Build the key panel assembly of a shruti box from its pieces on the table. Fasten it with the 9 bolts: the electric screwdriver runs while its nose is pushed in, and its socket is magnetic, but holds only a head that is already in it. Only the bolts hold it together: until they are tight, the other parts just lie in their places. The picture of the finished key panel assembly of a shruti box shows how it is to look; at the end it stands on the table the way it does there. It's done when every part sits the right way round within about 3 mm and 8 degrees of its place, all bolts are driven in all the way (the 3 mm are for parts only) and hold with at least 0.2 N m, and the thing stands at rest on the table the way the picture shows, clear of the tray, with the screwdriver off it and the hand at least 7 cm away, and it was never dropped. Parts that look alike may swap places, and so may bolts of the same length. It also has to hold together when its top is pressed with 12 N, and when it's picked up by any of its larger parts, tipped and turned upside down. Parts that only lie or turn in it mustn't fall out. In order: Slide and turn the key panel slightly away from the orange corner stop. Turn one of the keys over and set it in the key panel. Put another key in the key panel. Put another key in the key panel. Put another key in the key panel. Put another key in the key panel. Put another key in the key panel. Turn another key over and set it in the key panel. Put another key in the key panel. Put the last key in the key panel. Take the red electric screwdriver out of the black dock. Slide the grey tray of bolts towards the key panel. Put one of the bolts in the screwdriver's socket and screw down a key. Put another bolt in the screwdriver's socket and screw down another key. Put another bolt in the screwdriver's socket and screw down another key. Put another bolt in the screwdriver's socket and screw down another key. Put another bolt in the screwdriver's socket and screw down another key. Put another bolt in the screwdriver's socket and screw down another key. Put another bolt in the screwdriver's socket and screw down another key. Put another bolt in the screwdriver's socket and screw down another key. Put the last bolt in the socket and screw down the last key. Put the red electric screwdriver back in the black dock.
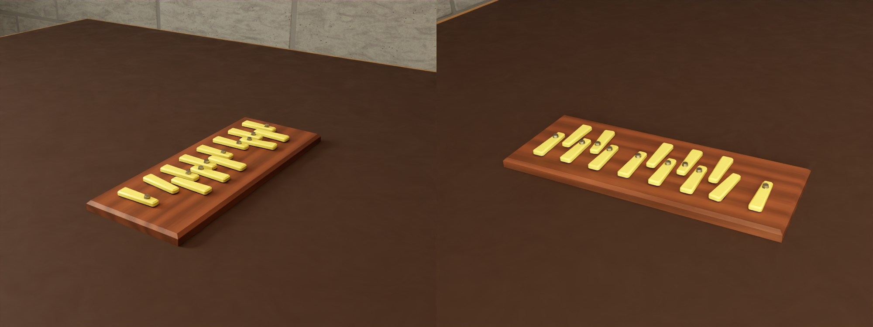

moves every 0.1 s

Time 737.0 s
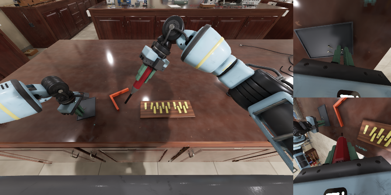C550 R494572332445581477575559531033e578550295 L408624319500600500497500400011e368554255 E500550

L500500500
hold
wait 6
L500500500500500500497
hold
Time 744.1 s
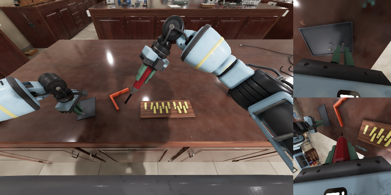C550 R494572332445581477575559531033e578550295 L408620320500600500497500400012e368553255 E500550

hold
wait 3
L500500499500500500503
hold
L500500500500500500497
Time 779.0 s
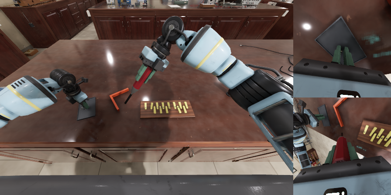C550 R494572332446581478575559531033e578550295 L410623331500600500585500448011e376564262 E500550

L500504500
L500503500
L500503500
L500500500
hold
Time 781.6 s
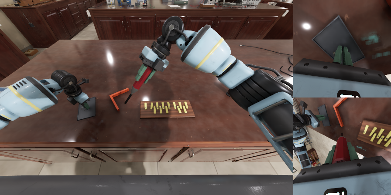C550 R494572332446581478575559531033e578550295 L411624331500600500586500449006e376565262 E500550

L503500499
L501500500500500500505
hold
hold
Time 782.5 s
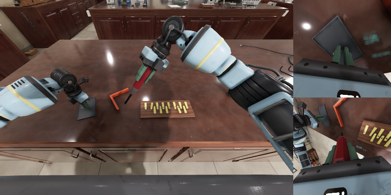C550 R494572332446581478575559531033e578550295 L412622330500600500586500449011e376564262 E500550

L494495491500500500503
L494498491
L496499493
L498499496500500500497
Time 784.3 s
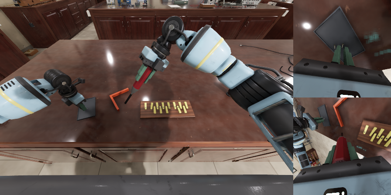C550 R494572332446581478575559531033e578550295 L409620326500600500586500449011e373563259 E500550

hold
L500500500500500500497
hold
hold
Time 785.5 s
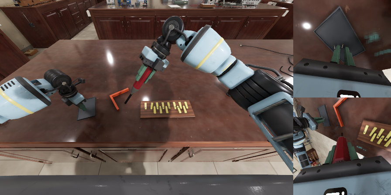C550 R494572332446581478575559531033e578550295 L409620326500600500586500448015e373563258 E500550

hold
hold
hold
hold
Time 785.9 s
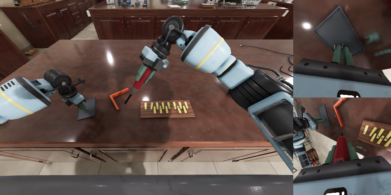C550 R494572332446581478575559531033e578550295 L409620326500600500586500449012e373563258 E500550

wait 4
L500500500500500500503
hold
L500500500500500500497
hold
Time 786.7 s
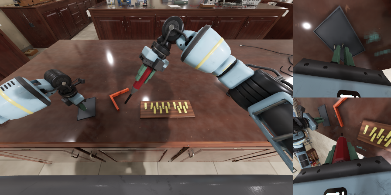C550 R494572332446581478575559531033e578550295 L409620326500600500586500449012e373563258 E500550

hold
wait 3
L500499500500500500503
hold
L500500500500500500497
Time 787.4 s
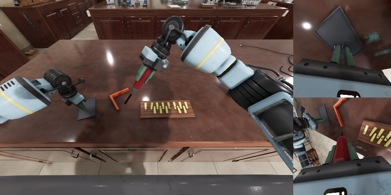C550 R494572332446581478575559531033e578550295 L409620326500600500586500449015e373563258 E500550

hold
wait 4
L500500500500500500503
hold
L500500500500500500497
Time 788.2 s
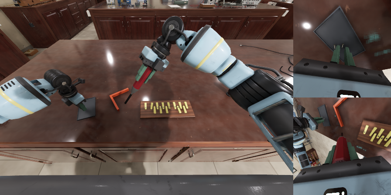C550 R494572332446581478575559531033e578550295 L409620326500600500586500449015e373563259 E500550

hold
hold
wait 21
L500502498500499500500
L500504497500497500500
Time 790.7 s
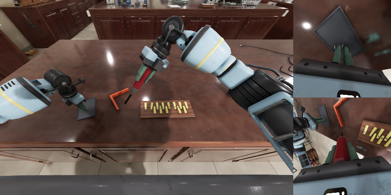C550 R494572332446581478575559531033e578550295 L409620326500600500586500449009e373563258 E500550

L500505498
L500505500
L500505500
L500505500
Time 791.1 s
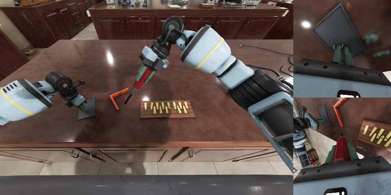C550 R494572332446581478575559531033e578550295 L409623325500600500587500451009e373564258 E500550

L500504500
L500504500
L500503499
L500500500
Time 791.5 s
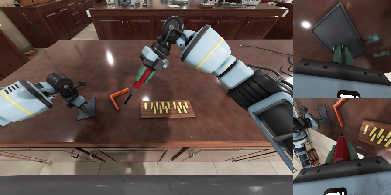C550 R494572332446581478575559531033e578550295 L409624326500600500587500451009e373564258 E500550

hold
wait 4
L500500499500500500491
hold
hold
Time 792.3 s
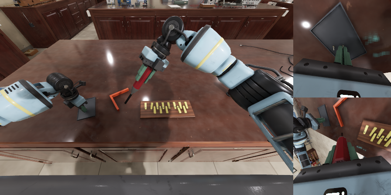C550 R494572332446581478575559531033e578550295 L409624325500600500587500451002e373564258 E500550

hold
hold
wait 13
L500494500
L500487500
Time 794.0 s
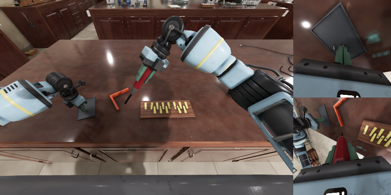C550 R494572332446581478575559531033e579550295 L409623325500600500587500451002e373564258 E500550

L508482499502502497500
L520480498504506493500
L535484497506511488500
L547490496508516484500
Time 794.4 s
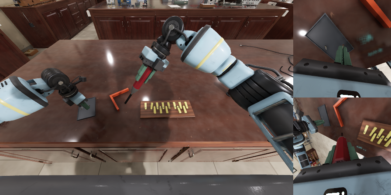C550 R494572332446581478575559531033e578550295 L420615325513599506580493440002e371563257 E500550

L552495496511517482500
L552496496512517482500
L550496496512516483500
L547497496513514485500
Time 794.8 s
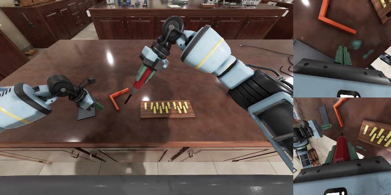C550 R494572332446581478575559531033e578550295 L442613323539590516560488421002e372567255 E500550

L543498496513512487500
L539497496512511488500
L535497497511509489500e504508500
L531497499510508491500
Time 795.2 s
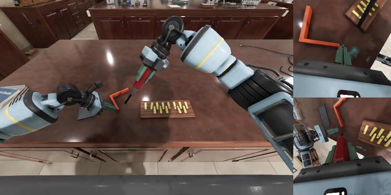C550 R494572332446581478575559531033e578550295 L457613322555580523547493412002e373572254 E500550

L527495499509507493500
L523495499507505494500
L518494500505503495500
L513492501503502497500
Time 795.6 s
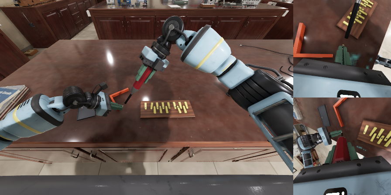C550 R494572332446581478575559531033e578550295 L468610322564571527539499408002e375575255 E500550

L509491501502501499500
L506492501
L503495501
L500498501
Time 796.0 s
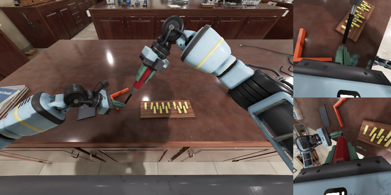C550 R494572332446581478575559531033e578550295 L470607322565571528539500408002e377575256 E500550

hold
hold
hold
L500500499
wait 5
L501498501
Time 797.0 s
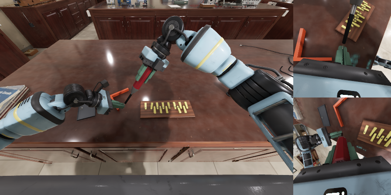C550 R494572332446581478575559531033e578550295 L470607322565571527539500408002e376575256 E500550

L503496501
L504495501
L505495501
L505494502
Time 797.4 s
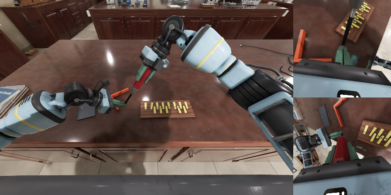C550 R494572332446581478575559531033e579550295 L471606323564572527539500408002e377575258 E500550

L505494502
L504495502
L504495501
hold
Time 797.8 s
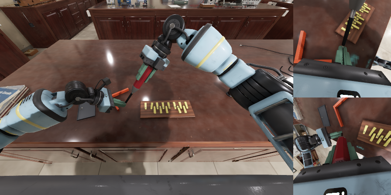C550 R494571332446581478575559531033e579549295 L472605323564572527539500408001e378575259 E500550

hold
L503495501
L504494501
hold
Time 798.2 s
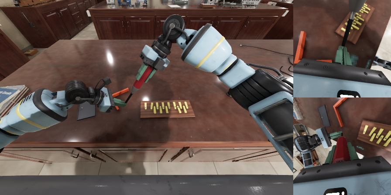C550 R494571332446581478575559531033e579549295 L472605323564572527539500408001e378574259 E500550

hold
L503495501
hold
L503495501
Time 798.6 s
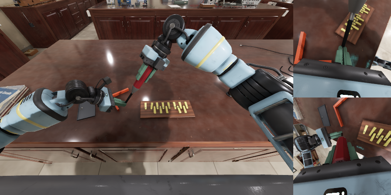C550 R494571332446581478575559531033e579549295 L472604323564572527539500408002e379574259 E500550

hold
hold
hold
Le509519496
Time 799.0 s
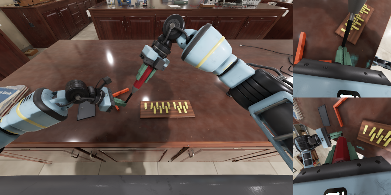C550 R494571332446581478575559531033e579549295 L472604323564572527539500408002e379574259 E500550

hold
hold
hold
L503497501501500498514
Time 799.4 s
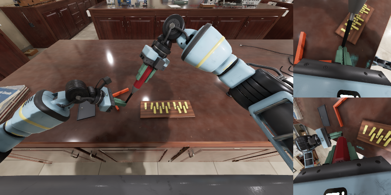C550 R494571332446581478575558531033e579549295 L472604323564572527539500408002e381579258 E500550

L503497501501500498508
hold
R498501499
hold
